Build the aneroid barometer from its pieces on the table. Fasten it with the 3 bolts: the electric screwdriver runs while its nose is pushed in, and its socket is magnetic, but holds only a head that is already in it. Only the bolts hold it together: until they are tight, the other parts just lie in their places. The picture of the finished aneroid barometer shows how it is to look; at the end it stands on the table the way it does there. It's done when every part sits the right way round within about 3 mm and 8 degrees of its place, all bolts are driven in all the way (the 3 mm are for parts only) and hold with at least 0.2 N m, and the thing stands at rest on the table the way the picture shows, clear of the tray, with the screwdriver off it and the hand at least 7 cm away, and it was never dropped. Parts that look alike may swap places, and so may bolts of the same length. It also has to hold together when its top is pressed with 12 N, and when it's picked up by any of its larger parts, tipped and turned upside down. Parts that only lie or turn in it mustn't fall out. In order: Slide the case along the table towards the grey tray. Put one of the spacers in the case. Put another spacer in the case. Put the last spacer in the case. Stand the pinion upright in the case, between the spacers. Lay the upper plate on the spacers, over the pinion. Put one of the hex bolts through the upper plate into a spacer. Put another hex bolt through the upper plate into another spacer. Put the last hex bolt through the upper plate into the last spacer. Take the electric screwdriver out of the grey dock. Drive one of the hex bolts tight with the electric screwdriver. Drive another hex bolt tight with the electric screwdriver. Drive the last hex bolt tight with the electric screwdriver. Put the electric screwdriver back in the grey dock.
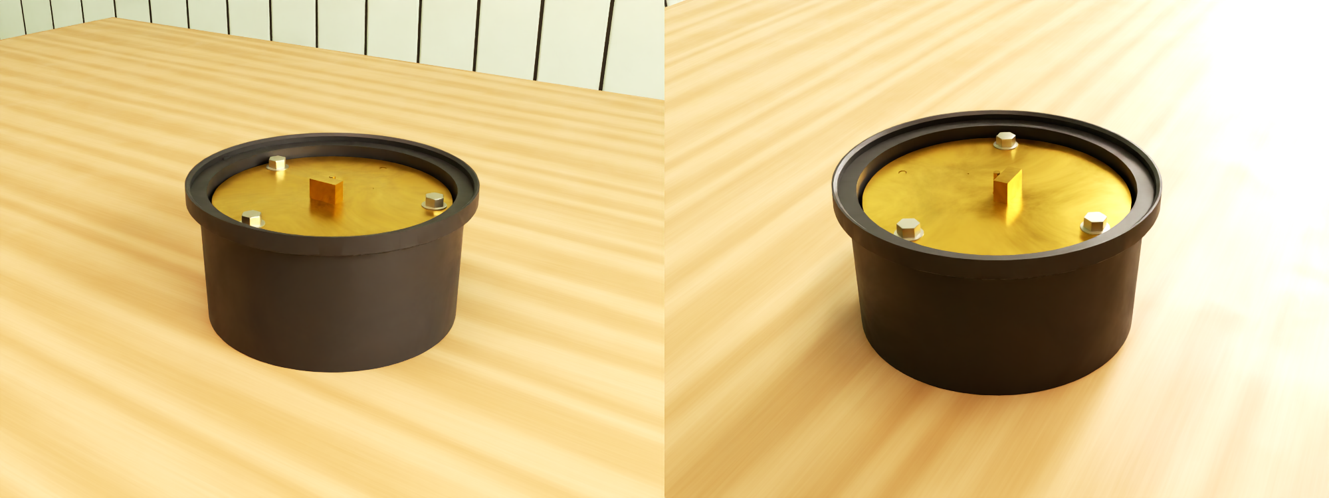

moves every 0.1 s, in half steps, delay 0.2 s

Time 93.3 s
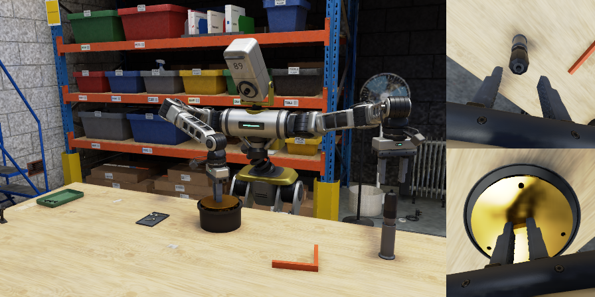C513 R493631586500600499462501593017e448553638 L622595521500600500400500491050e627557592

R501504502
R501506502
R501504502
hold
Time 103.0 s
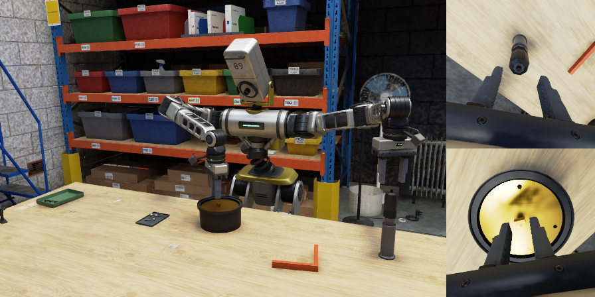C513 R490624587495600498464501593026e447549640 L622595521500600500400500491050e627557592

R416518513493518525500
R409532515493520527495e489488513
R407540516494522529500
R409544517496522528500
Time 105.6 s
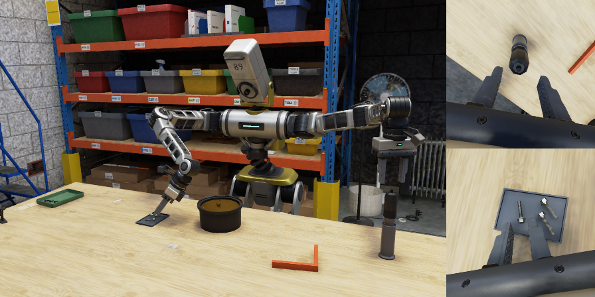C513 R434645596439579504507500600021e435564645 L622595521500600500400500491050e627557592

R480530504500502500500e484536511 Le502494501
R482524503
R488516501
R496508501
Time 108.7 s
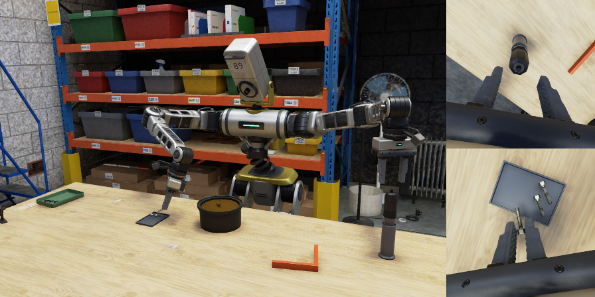C513 R446638598472596495480499598013e424563659 L622595521500600500400500491050e627556592

R590446510525456449500
R591450507530456450500
R588454508533456455500
R584460510536456459500
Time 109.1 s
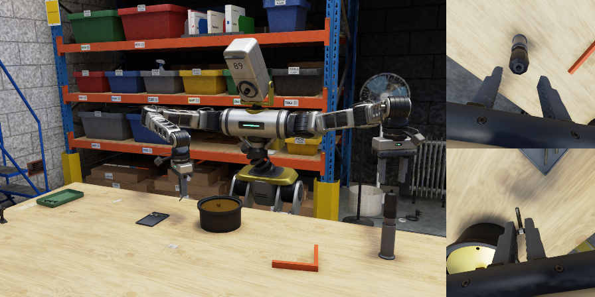C513 R465626600511599508448498586013e425563656 L622595521500600500400500491050e627556592

R583472508539456462500
R578486505540458466500
R569502503538464473500
R555516503532472481500
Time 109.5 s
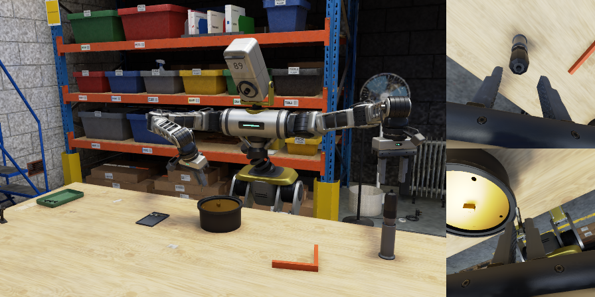C513 R484619602531585542422498563013e438569642 L622595521500600500400500491050e627556592

R538530502520482488500
R521536500509490495500
R509536502
R502528499500500500500
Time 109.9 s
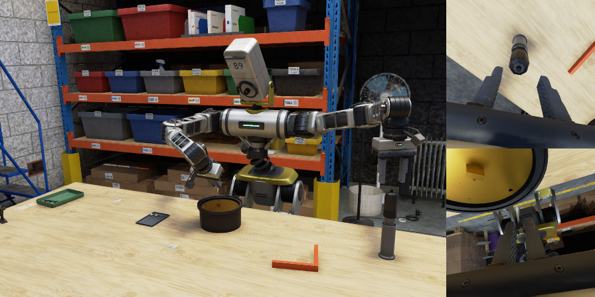C513 R494623602532571563412498547013e450577633 L622595521500600500400500491050e627556592

R500518500
hold
R498502501
hold
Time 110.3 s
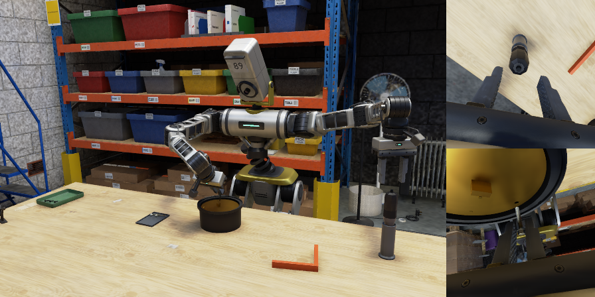C513 R495628602532570564411498546013e451579633 L622595521500600500400500491050e627556592

hold
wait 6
R499500498
R499502496498500501500
R499504496
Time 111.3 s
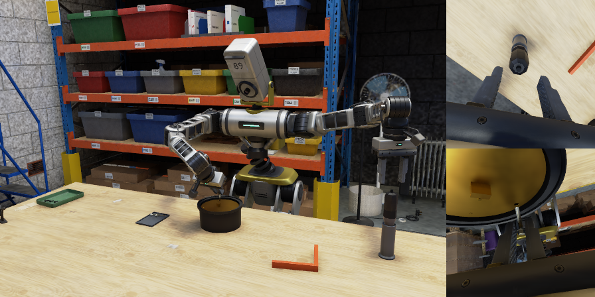C513 R495628602532570564411498546013e451579633 L622595521500600500400500491050e627556592

R498506499
R498508501
R499508502
R501506502
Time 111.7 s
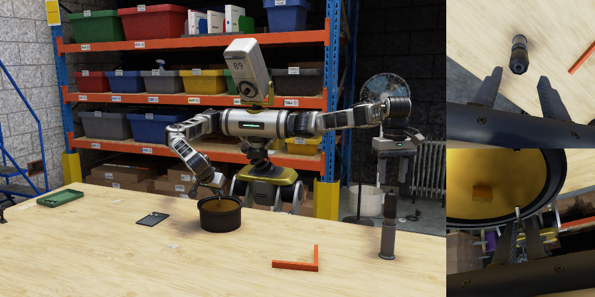C513 R494629602531571563411498546013e451579633 L622595521500600500400500491050e627556592

R500506500
hold
hold
hold
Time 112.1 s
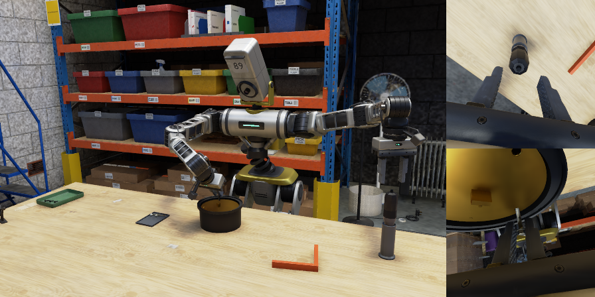C513 R494630602531571564411498546013e451580633 L622595521500600500400500491050e627556592

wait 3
R500502500
R500500500
R499498498
R501498498
hold
R502502499
R500504500
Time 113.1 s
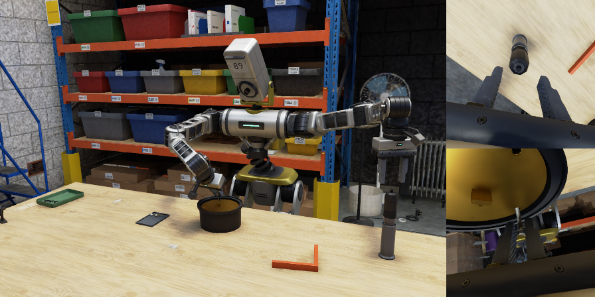C513 R494630602531571563411498546013e451579633 L622595521500600500400500491050e627557592

hold
R500502500
hold
hold
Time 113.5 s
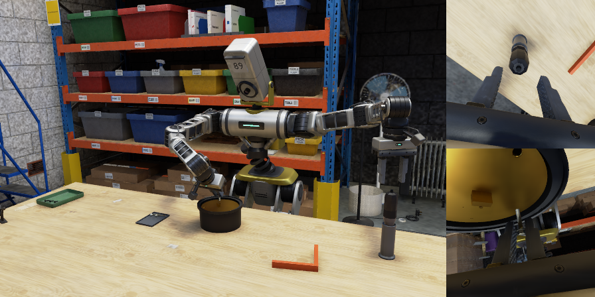C513 R494630602531571563411498546013e451580633 L622595521500600500400500491050e627556592

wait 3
R500502500
R498504501
R498506501
R498508501
R500510500
R499510498
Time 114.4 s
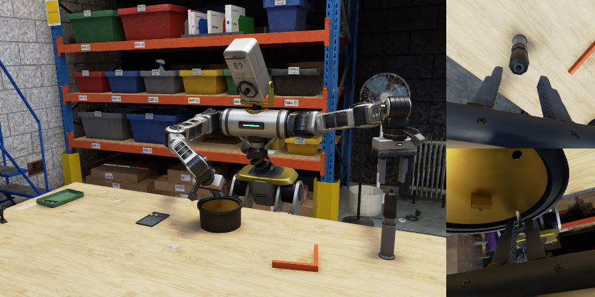C513 R494631602531571563411498546013e451580633 L622595521500600500400500491050e627556592

R501508498
R502506499
R502504499
R500504500
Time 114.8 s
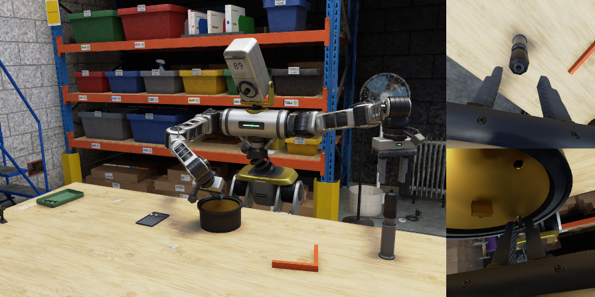C513 R494633602531571563411498546013e452581633 L622595521500600500400500491050e627556592

hold
hold
hold
hold
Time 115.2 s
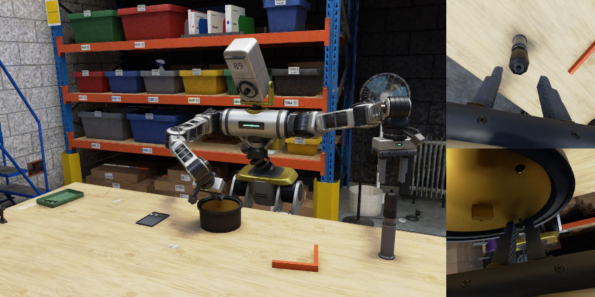C513 R494634602531571563411498546013e452582633 L622595521500600500400500491050e627556592

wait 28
R500500500500500500514
R500500500500500500506
hold
hold
hold
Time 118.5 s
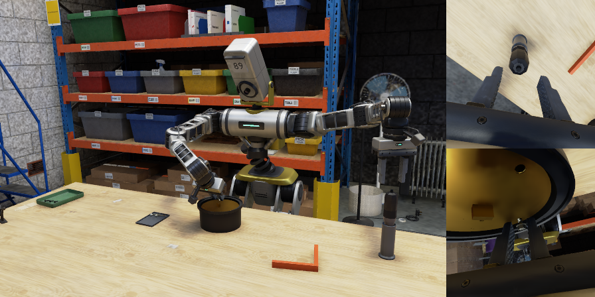C513 R494634602531571563411498546019e452582633 L622595521500600500400500491050e627556592

R500496500
R500490500
R498472501
R492452502498502501500
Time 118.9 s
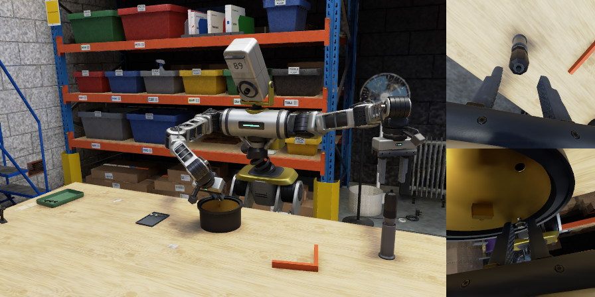C513 R494633602531571563411498546019e452581633 L622595521500600500400500491050e627556592

R476448503495510504500
R458456506489518505500
R435484506484526509500
R416512505480532512491
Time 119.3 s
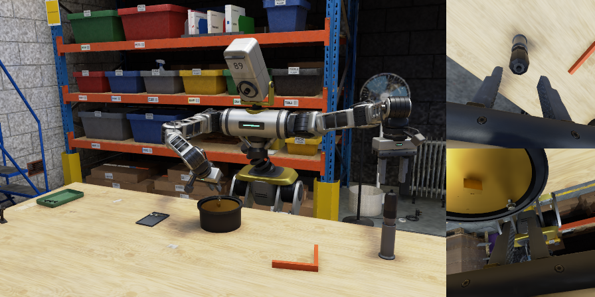C513 R489623602534574558415498553019e444575637 L622595521500600500400500491050e627556592

R408530505480538516500
R407538508480540518500
R407542508481540520500
R405546508481540520500e452494572
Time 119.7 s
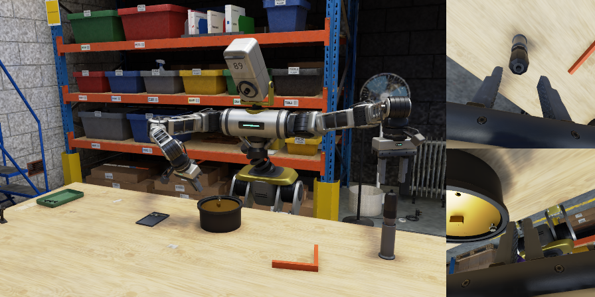C513 R470628604537586536433498574010e428573652 L622595521500600500400500491050e627556592

R403548511483540521500 Le500500500
R404548513486538523500e464504564
R413540510488534522500
R427534508493530519500
